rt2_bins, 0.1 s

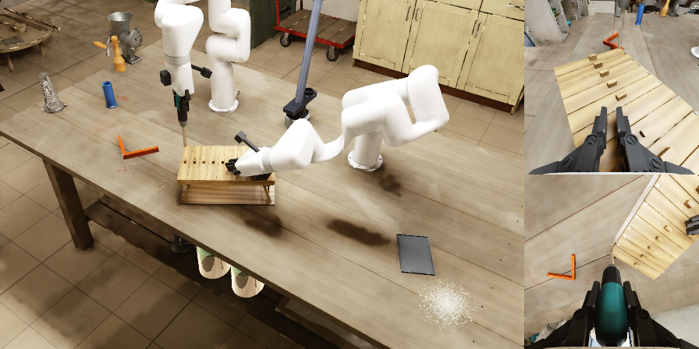R 475 -161 292, 2 -3 -100, 41 91 -2, 31. L 486 53 140, 5 -87 -49, -100 -6 0, 12. Camera 1419 793 1126, -63 -42 -65, -56 83 0

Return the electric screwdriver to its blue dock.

0 128 128 128 128 128 128 254 128 128 128 128 128 128 220
